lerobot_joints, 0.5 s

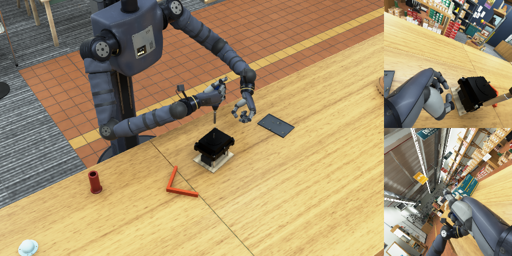R joints 28 21 -33 105 101 -31 31, 508 49 315, -26 96 10, 96 25 13, 0, tips 66 95 79, 21 41 77, 5 38 75, -11 36 73, -28 43 75. L joints 33 36 -38 90 79 -46 38, 583 83 118, -16 -84 -53, -98 9 15, 4, tips 17 -33 107, 18 -61 108, 6 -43 74, -10 -40 66, -21 -39 59. Torso joints 679. Base. Camera 1391 -1172 1415, -48 56 -67, 76 64 -1
{"right_j1.pos": 27.7, "right_j2.pos": 21.4, "right_j3.pos": -32.6, "right_j4.pos": 104.6, "right_j5.pos": 100.5, "right_j6.pos": -31.4, "right_j7.pos": 30.8, "right_grip.pos": 0, "right_thumb_x.pos": 66.2, "right_thumb_y.pos": 94.7, "right_thumb_z.pos": 79.3, "right_index_x.pos": 21.4, "right_index_y.pos": 40.9, "right_index_z.pos": 77.3, "right_middle_x.pos": 5.1, "right_middle_y.pos": 37.9, "right_middle_z.pos": 75.2, "right_ring_x.pos": -10.9, "right_ring_y.pos": 35.8, "right_ring_z.pos": 73.3, "right_little_x.pos": -28.4, "right_little_y.pos": 43.4, "right_little_z.pos": 75.3, "left_j1.pos": 33.3, "left_j2.pos": 35.7, "left_j3.pos": -38.2, "left_j4.pos": 89.8, "left_j5.pos": 79.3, "left_j6.pos": -45.8, "left_j7.pos": 38.4, "left_grip.pos": 4, "left_thumb_x.pos": 17.5, "left_thumb_y.pos": -33.3, "left_thumb_z.pos": 106.6, "left_index_x.pos": 18.3, "left_index_y.pos": -60.6, "left_index_z.pos": 108.2, "left_middle_x.pos": 6.0, "left_middle_y.pos": -43.3, "left_middle_z.pos": 74.4, "left_ring_x.pos": -9.7, "left_ring_y.pos": -40.5, "left_ring_z.pos": 65.6, "left_little_x.pos": -21.1, "left_little_y.pos": -38.8, "left_little_z.pos": 59.4, "t1.pos": 679.2, "forward.pos": 0.0, "left.pos": 0.0, "turn_left.pos": 0.0}

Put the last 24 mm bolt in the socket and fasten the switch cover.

{"right_j1.pos": 28.1, "right_j2.pos": 21.7, "right_j3.pos": -32.8, "right_j4.pos": 104.8, "right_j5.pos": 100.1, "right_j6.pos": -31.3, "right_j7.pos": 31.5, "right_grip.pos": 0, "right_thumb_x.pos": 63.9, "right_thumb_y.pos": 95.7, "right_thumb_z.pos": 79.7, "right_index_x.pos": 21.7, "right_index_y.pos": 42.1, "right_index_z.pos": 72.4, "right_middle_x.pos": 5.1, "right_middle_y.pos": 39.9, "right_middle_z.pos": 69.0, "right_ring_x.pos": -11.0, "right_ring_y.pos": 37.0, "right_ring_z.pos": 67.5, "right_little_x.pos": -28.5, "right_little_y.pos": 42.9, "right_little_z.pos": 72.6, "left_j1.pos": 40.1, "left_j2.pos": 39.7, "left_j3.pos": -40.3, "left_j4.pos": 81.3, "left_j5.pos": 79.8, "left_j6.pos": -50.9, "left_j7.pos": 24.2, "left_grip.pos": 4, "left_thumb_x.pos": 17.5, "left_thumb_y.pos": -33.9, "left_thumb_z.pos": 106.0, "left_index_x.pos": 18.2, "left_index_y.pos": -60.4, "left_index_z.pos": 108.1, "left_middle_x.pos": 6.0, "left_middle_y.pos": -43.4, "left_middle_z.pos": 74.6, "left_ring_x.pos": -9.7, "left_ring_y.pos": -40.5, "left_ring_z.pos": 65.7, "left_little_x.pos": -20.9, "left_little_y.pos": -38.9, "left_little_z.pos": 59.4, "t1.pos": 678.5, "forward.pos": 0.0, "left.pos": 0.0, "turn_left.pos": 0.0}
